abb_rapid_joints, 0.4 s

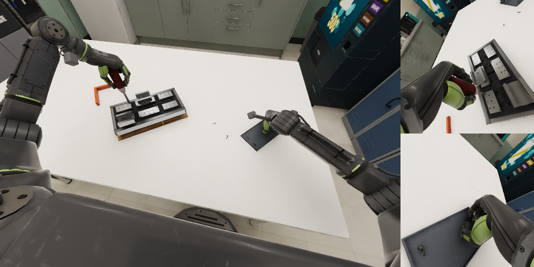R joints 49 39 -66 98 22 -70 66, 555 -185 -1, 8 -1 -100, 99 -13 8, 2, tips 17 34 106, 18 59 108, 6 43 74, -10 41 66, -21 39 60. L joints 49 58 -21 76 84 -87 -42, 518 428 172, 0 3 -100, -70 71 2, 25, tips 15 -22 124, 23 -62 125, 7 -63 125, -11 -44 56, -22 -42 51. Torso joints 361. Base. Head 12 56. Camera 90 15 558, 55 12 -83, 21 -98 0
T_ROB_R: MoveAbsJ [49.1,39.0,-66.0,97.6,22.0,-70.3,66.2], vmax, fine, tool0;
T_ROB_R: g_MoveTo 1.8;
T_ROB_R: Set_thumb [17.5,34.4,105.5];
T_ROB_R: Set_index [18.2,59.1,107.7];
T_ROB_R: Set_middle [6.2,43.4,73.6];
T_ROB_R: Set_ring [-9.6,40.6,65.6];
T_ROB_R: Set_little [-21.4,39.3,59.6];
T_ROB_L: MoveAbsJ [49.0,58.0,-20.8,76.3,84.2,-87.3,-42.4], vmax, fine, tool0;
T_ROB_L: g_MoveTo 25.4;
T_ROB_L: Set_thumb [14.6,-21.8,123.9];
T_ROB_L: Set_index [23.1,-61.8,125.1];
T_ROB_L: Set_middle [7.0,-62.7,125.0];
T_ROB_L: Set_ring [-10.5,-44.5,56.1];
T_ROB_L: Set_little [-21.9,-41.7,51.1];
Set_torso [360.9];
Set_base [0.0,0.0,0.0];
Set_head [11.8,55.6];

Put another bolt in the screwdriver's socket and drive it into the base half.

T_ROB_R: MoveAbsJ [49.0,38.8,-66.1,97.2,21.8,-70.1,66.3], vmax, fine, tool0;
T_ROB_R: g_MoveTo 0.0;
T_ROB_R: Set_thumb [18.5,40.4,103.5];
T_ROB_R: Set_index [19.2,54.1,104.7];
T_ROB_R: Set_middle [6.3,43.4,68.2];
T_ROB_R: Set_ring [-9.5,40.6,60.6];
T_ROB_R: Set_little [-20.3,40.3,55.3];
T_ROB_L: MoveAbsJ [48.3,57.9,-20.9,76.2,84.0,-86.9,-42.9], vmax, fine, tool0;
T_ROB_L: g_MoveTo 10.2;
T_ROB_L: Set_thumb [9.8,-50.1,115.0];
T_ROB_L: Set_index [21.7,-49.2,120.3];
T_ROB_L: Set_middle [6.0,-51.7,120.0];
T_ROB_L: Set_ring [-10.3,-43.4,55.9];
T_ROB_L: Set_little [-21.3,-41.0,51.8];
Set_base [0.1,-0.1,0.0];
